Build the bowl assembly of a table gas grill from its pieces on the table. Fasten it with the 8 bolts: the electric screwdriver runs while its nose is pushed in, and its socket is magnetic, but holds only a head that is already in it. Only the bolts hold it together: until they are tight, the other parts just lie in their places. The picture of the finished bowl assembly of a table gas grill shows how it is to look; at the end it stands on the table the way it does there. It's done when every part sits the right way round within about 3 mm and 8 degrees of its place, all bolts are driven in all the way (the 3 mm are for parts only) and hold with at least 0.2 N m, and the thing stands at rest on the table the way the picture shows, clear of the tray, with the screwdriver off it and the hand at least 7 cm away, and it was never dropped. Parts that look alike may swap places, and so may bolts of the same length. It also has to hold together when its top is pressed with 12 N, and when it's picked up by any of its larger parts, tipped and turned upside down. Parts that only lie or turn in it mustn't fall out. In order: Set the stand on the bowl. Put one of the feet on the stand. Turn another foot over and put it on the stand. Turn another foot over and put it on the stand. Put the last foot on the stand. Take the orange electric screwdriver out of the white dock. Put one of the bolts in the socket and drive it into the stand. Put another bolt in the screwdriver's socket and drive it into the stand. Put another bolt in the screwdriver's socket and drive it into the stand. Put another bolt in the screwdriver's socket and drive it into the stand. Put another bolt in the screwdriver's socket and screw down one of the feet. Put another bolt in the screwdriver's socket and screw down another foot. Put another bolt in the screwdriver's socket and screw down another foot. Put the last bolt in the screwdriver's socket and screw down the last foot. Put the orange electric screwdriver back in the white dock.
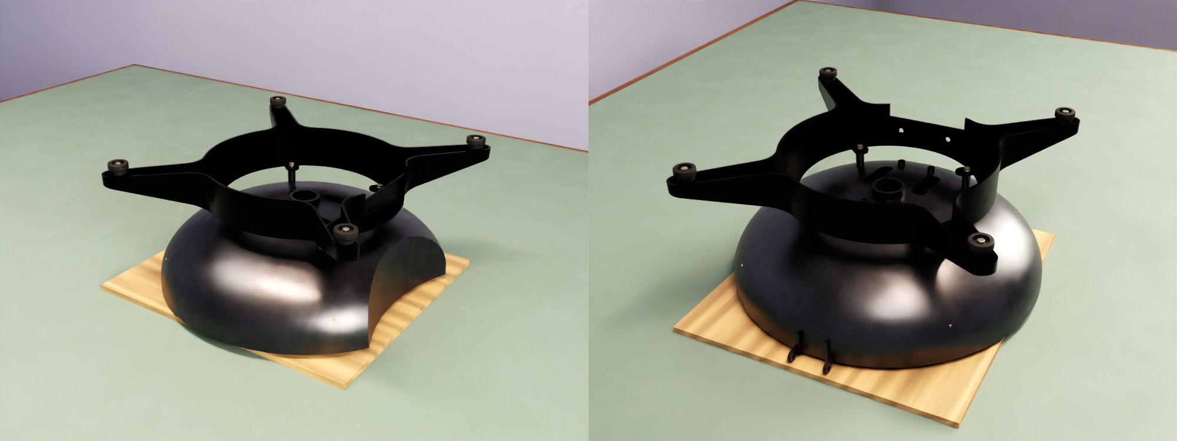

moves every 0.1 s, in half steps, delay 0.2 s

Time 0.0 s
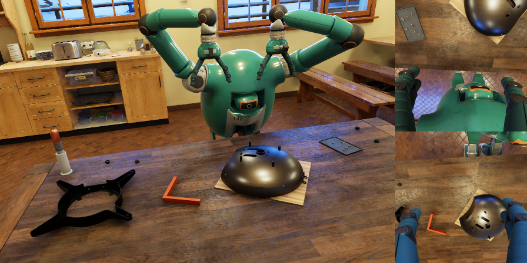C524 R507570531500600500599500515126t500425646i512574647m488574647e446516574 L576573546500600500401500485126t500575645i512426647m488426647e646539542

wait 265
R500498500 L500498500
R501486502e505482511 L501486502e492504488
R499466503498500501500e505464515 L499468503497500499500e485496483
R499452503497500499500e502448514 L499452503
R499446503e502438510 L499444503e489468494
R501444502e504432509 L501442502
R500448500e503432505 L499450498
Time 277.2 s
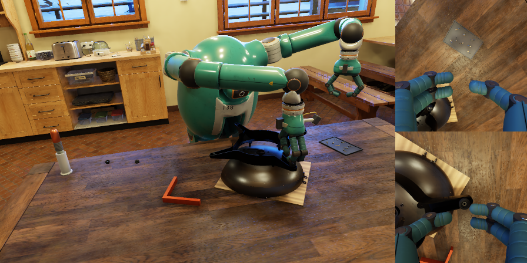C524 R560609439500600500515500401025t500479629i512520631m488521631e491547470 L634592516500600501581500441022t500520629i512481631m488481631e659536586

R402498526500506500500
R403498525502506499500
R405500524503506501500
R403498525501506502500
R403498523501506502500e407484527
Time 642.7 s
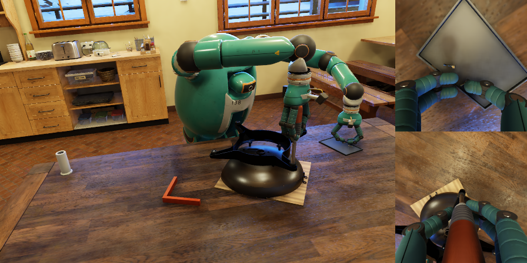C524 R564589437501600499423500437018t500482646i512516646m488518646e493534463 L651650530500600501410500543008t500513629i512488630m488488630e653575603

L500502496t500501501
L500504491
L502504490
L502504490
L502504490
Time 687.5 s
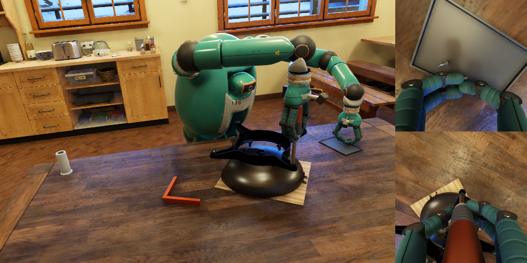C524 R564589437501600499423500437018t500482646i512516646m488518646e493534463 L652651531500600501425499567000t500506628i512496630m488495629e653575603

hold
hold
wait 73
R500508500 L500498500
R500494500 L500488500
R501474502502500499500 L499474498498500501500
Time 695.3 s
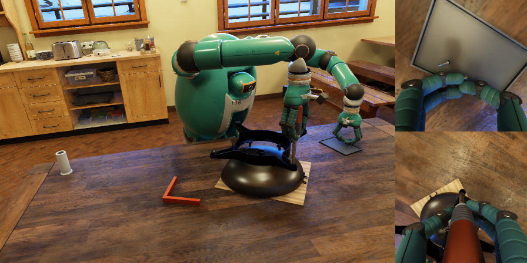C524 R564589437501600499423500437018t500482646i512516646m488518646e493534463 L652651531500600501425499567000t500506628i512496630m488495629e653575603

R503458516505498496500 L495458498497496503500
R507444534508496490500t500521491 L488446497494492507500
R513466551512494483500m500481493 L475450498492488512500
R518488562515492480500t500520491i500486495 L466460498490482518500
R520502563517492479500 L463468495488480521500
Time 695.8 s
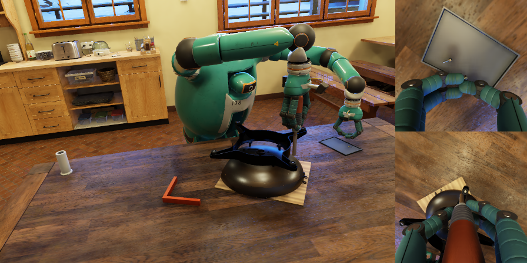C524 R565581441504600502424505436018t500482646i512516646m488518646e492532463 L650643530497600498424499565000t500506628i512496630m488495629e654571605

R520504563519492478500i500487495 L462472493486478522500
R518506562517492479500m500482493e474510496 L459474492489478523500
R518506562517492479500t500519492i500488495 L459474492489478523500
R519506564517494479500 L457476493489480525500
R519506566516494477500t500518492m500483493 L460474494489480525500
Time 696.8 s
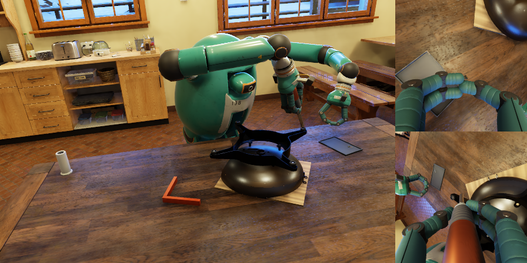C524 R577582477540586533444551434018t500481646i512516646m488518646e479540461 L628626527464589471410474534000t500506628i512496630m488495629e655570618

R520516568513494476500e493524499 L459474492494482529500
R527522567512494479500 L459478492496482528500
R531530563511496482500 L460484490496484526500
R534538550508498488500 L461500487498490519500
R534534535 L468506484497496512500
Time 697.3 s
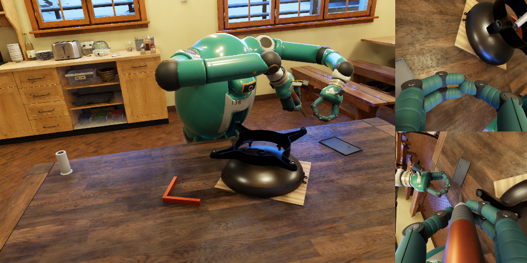C524 R583587495555570545461569439018t500481646i512516646m488518646e476547461 L617618524449575459414453520000t500506628i512496630m488495629e654572623

R524526520 L479512488
R516518510 L488512492
R506510504 L494506496500498500500
hold
hold
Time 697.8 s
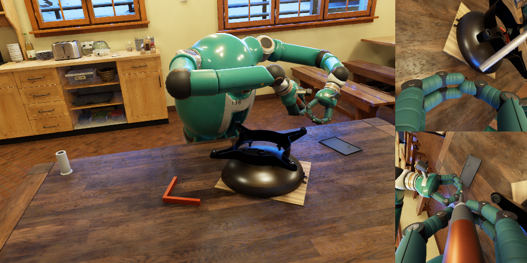C524 R590595504558566548466573441018t500481646i512516646m488518646e483553460 L609619521443569455419444517000t500506628i512496630m488495629e653576621

L501502502
hold
hold
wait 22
R503502503
R509506505
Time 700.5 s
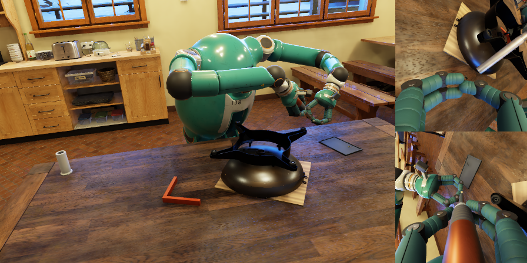C524 R590595504558566548466573441018t500481646i512516646m488518646e483553460 L609619521444569455418445517000t500506628i512496630m488495629e653576621

R511508506498500501500
R511506504
R508504503 L500498500
R505504502
hold
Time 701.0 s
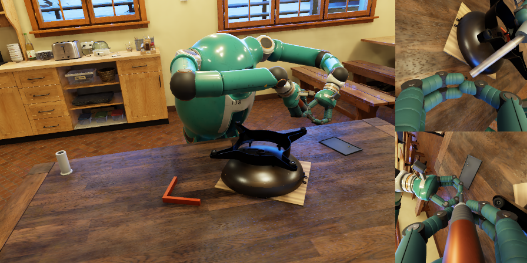C524 R593597505558566548466573441018t500481646i512516646m488518646e486554460 L609619521444569455418445517000t500506628i512496630m488495629e653576621

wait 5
R501500502
R503502501497496497500
R503502501485484487500
R501502502471468476500e500508500
R500500504455448464500
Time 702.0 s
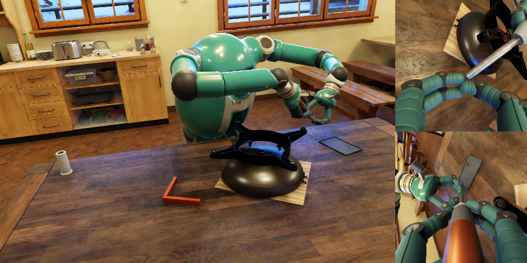C524 R594598506558566547467572440018t500481646i512516646m488518646e487555460 L609619521444569455418445517000t500505628i512496630m488495629e653576621

R502500504443434453500
R501502502439430449500
R499502503439430449500e498522501
R499500503441430448500
R499502503442432450500 L500500500
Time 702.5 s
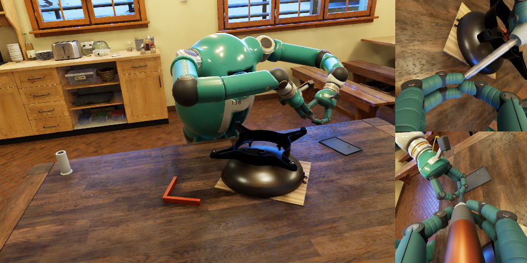C524 R594598506558566548526541412018t500481646i512516646m488518646e487560460 L609619521444569455418445516000t500505628i512495630m488495629e653576621

R498502501443436453500
R498500501450442459500e503512501
R497498499471466476500
R497494499490488492500
R496490495
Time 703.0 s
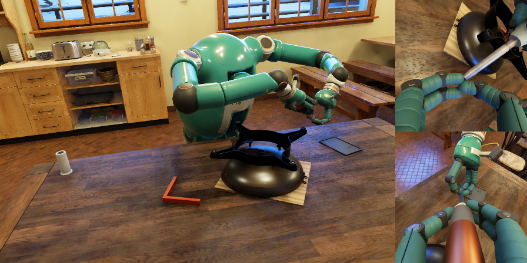C524 R593599507558565549577476441018t500481646i512516646m488518646e487565461 L609619521444569455418444517000t500505628i512495630m488495629e654576621

R495490494
R496492495
hold
hold
hold
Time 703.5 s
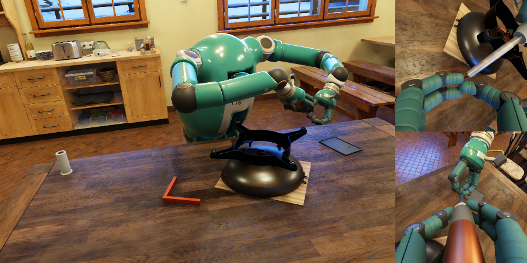C524 R593597506558565549579470447018t500481646i512516646m488517646e486565460 L609619521444569455418445517000t500506628i512496630m488495629e654576621

hold
hold
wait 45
Lt500501500i500499500m500499500
Lt500504501i500496501m500496501
Lt500507501i500493501m500493501
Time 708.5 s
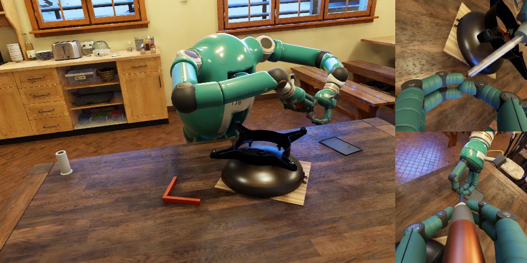C524 R592597506558565549579470446018t500481646i512516646m488518646e486565460 L609619521444569455418445517000t500505628i512496630m488495629e654576621

Lt500507501i500493501m500493501
hold
Lm500498500
hold
Lt500502500i500498500m500498500
R499498498 Li500498500
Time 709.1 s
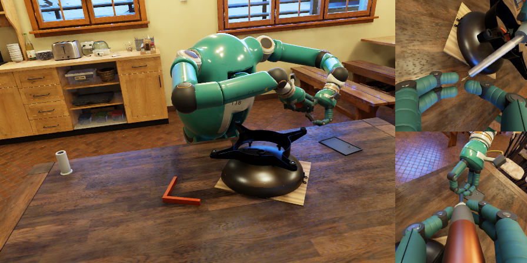C524 R592597506558565549579470446018t500481646i512516646m488518646e486565460 L609619521444569455418445517009t500513629i512488631m488488631e654576621

R497496497
R490488493 L508494507
R484478490 L521484517500502500500
R483468486501510513500 L536480521498510486500
R486460484506522528500 L550482519495520469500
R491460486507532539500 L553490511493530457500
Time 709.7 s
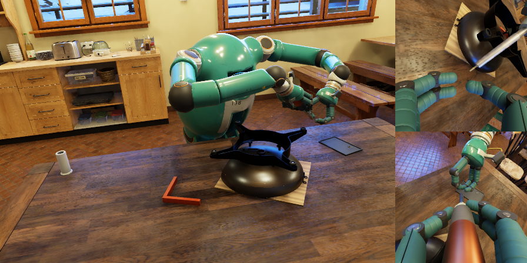C524 R590594504558566549579471446018t500481646i512516646m488518646e484563460 L612617523444570455418445518012t500515629i512486631m488486631e654575623

R499464489508538545500 L551500501492538449500m500501500
R504466494507544548500 L546506494495546445500
R505470497506548546500 L543508493498548444500t500499500i500501500
R506472499502550543500e551434514 L542508491501550445500
R509474500500550542500 L541508490504552447500
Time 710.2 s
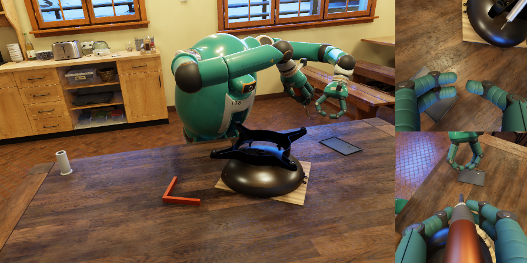C524 R589585501543582536561503421018t500481646i512516646m488518646e490549460 L626617524465587466414485549012t500515629i512486631m488486631e655568620

R510476502499552540500 L543512489510552449500
R512482501496554539500 L546520490511552453500
R512484501492556535500 L547528492513548457500
R511486504491558533500 L548540493516544462500i500501500m500501500
R508490503487558530500 L546558494512532473500
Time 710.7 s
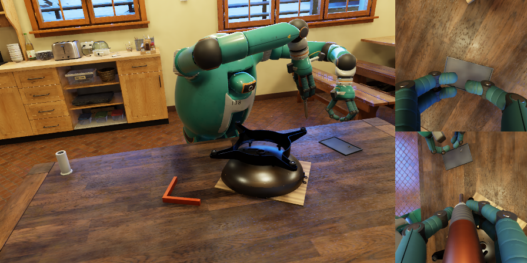C524 R591580500523596519512516402018t500481646i512516646m488518646e505533465 L639621522496598481448514585010t500514629i512487631m488487631e655565608

R509494500485556529500e553460537 L547576496508520483500
R505502496486546522500 L539576499
R497510495489534514500 L531564501
R492512493494518507500 L520542500
R491512495 L512528501
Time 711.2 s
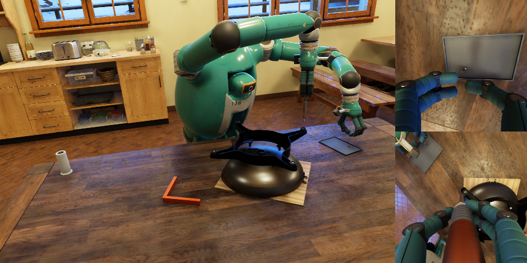C524 R592579500503600501462502407018t500481646i512516646m488518646e519524474 L651638521510599489470514594009t500514629i512488631m488487631e654570602

R494510496 L507514501
hold
hold
hold
hold
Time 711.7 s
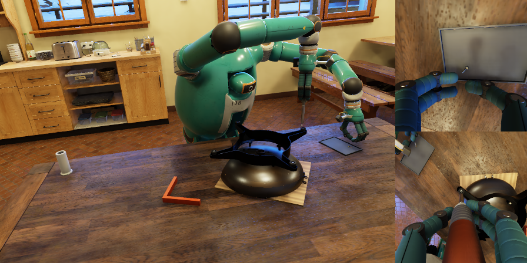C524 R591582499501600500458500409018t500481646i512516646m488518646e520524474 L654644521511599488470514594009t500514629i512488631m488488631e653573602

hold
hold
hold
hold
hold
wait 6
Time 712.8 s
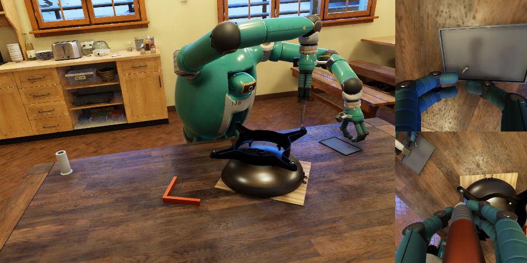C524 R591582499501600500458500409018t500481646i512516646m488518646e520524474 L654644521511599488470514594009t500514629i512488631m488488631e653573602

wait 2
R502502499
R505506497
R507508497
R505506497
R502506499
R500506500
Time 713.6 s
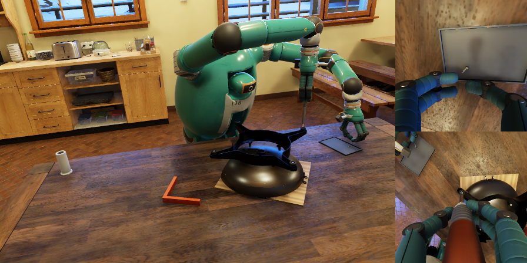C524 R592583498501600500458500409018t500481646i512516646m488518646e521525474 L654644521511599488470514594009t500514629i512488631m488488631e653573602

R500504500
R500504500
hold
R497504499
R500498500
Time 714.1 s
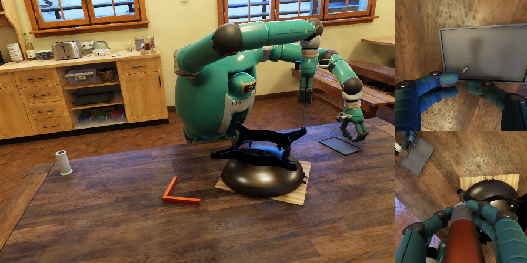C524 R592585498501600500458500409018t500481646i512516646m488517646e521526474 L654644521511599488470514594009t500514629i512488631m488488631e653573602

R500498500
hold
hold
hold
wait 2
Rt500519492
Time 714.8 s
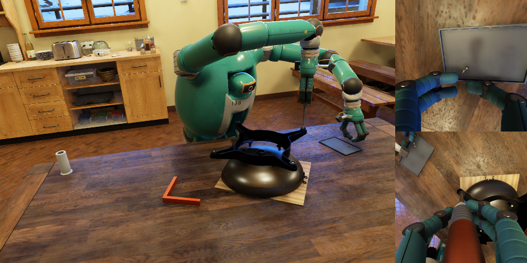C524 R592585498501600500458500409018t500481646i512516646m488517646e521526474 L654644521511599488470514594009t500514629i512488631m488488631e653573602

R500500500
hold
R499500498
R499500498
R502500499
R501500502
R499500503t500518492
R498502501
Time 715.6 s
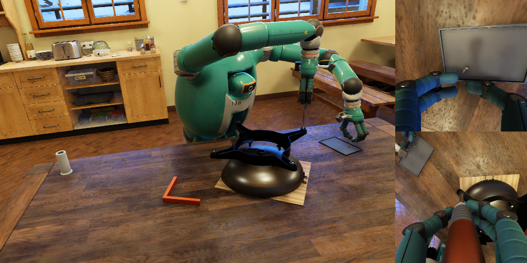C524 R592585498501600500458500409018t500481646i512516646m488517646e521526474 L654644521511599488470514594009t500514629i512488631m488488631e653573602

hold
R500502500t500519492
R500502500
R500504500
R500506500
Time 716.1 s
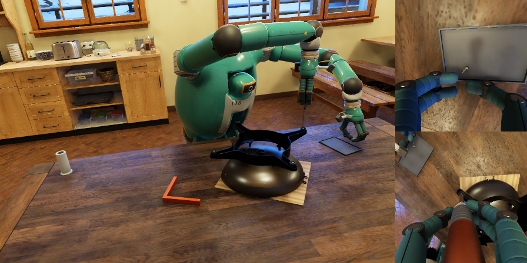C524 R592586498501600500458500409018t500481646i512516646m488517646e521526474 L654644521511599488470514594009t500514629i512488631m488488631e653573602

hold
R500498500
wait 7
R501500502t500518492
R500502504
hold
Rt500519492
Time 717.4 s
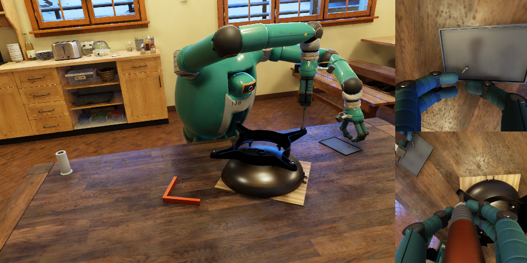C524 R592587498501600500458500409018t500481646i512516646m488517646e521527474 L654644521511599488470514594009t500514629i512488631m488488631e653573602

R498500501m500482493
hold
R499500498
R501500497
R503500497
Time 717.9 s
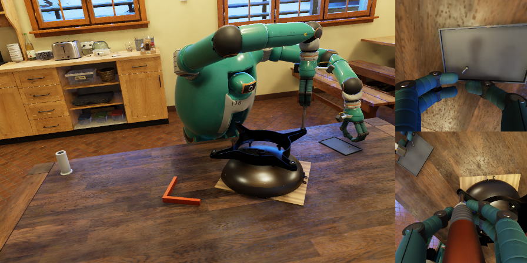C524 R592587498501600499458500409018t500481646i512516646m488518646e521527474 L654644522511599488470514594009t500514629i512488631m488488631e653573602

R504500498m500483493
R503500501
R502500504
R502500504
R500500504
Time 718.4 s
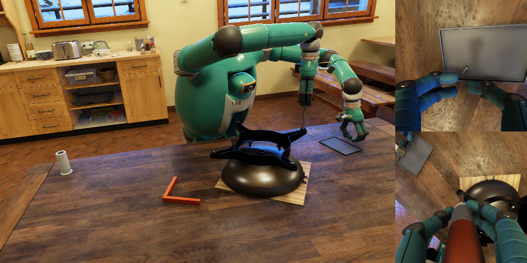C524 R592587498500600500458500409018t500481646i512516646m488518646e521527474 L654644522511599488470514594009t500514629i512488631m488488631e653573602

hold
hold
Rm500482493
hold
hold
